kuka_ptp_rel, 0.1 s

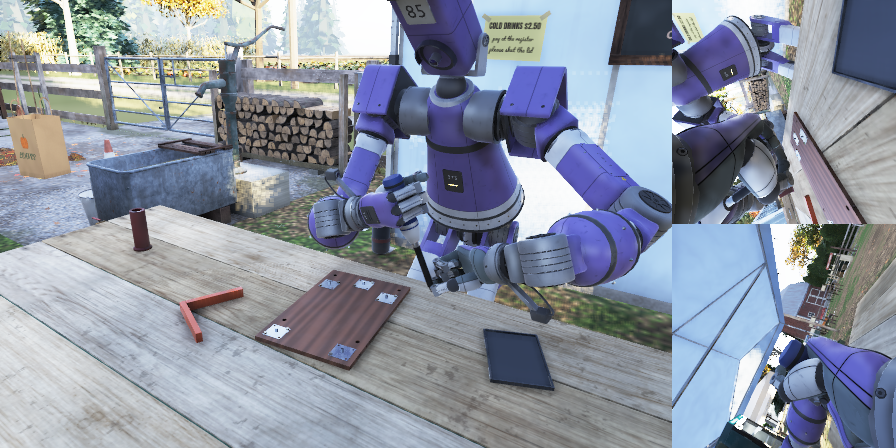R joints 63 4 -29 89 119 -51 24, 477 132 291, -56 73 39, 81 58 9, 0, tips 35 64 103, 20 37 68, 5 36 68, -9 33 62. L joints 76 51 -46 87 127 -84 -161, 491 138 102, 38 -80 -47, 92 38 9, 0, tips 20 -42 106, 20 -53 107, 7 -45 63, -10 -43 56. Torso joints 352. Base. Camera 1186 430 498, -77 -54 -35, -58 82 0

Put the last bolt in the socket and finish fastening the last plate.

L: SET_index({index_x -0.5, index_y -0.9, index_z 0.2})
